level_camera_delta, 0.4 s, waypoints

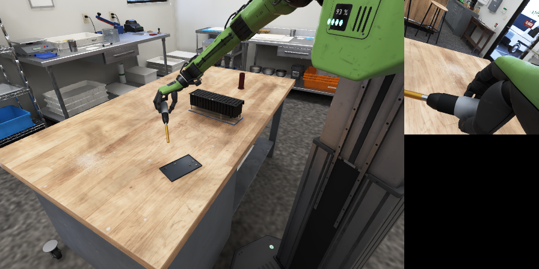R -171 448 907, -24 95 -17, -91 -29 -31, 27, tips 15 23 124, 24 67 126, 6 65 126, -10 43 56. Base. Camera 606, 0 54 84, 100 0 0

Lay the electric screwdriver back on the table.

R502512499494513497485t501522494i499489497m500491497r500499501 B500500500
